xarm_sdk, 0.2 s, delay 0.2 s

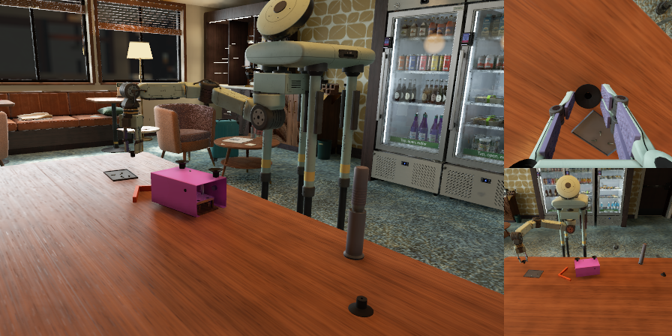R 655 -390 80, 0 0 -100, -58 82 -1, 44. Base. Camera 1307 1246 419, -61 -76 -24, -78 62 2
arm.set_servo_cartesian([654.9, -390.4, 80.2, -179.7, 0.0, -144.6])
arm.set_gripper_position(308)
base.move(0.0, 0.0, 0.0)

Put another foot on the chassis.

arm.set_servo_cartesian([676.8, -299.6, 111.0, -179.9, -0.2, -135.2])
arm.set_gripper_position(275)
base.move(0.0, 0.1, 0.0)
